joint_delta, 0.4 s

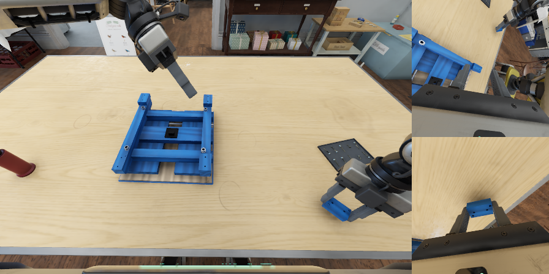R joints 25 97 -54 131 -89 66 79, 222 -330 39, -18 19 -97, -72 -70 0, 50. L joints 106 33 -105 86 -34 74 -28, 420 37 238, -38 -57 -73, -83 -14 54, 48. Torso joints 352. Base. Head 0 52. Camera 115 0 458, 61 0 -79, 0 -100 0

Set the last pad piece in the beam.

R500500500500501501500490 L499499501504500493504500
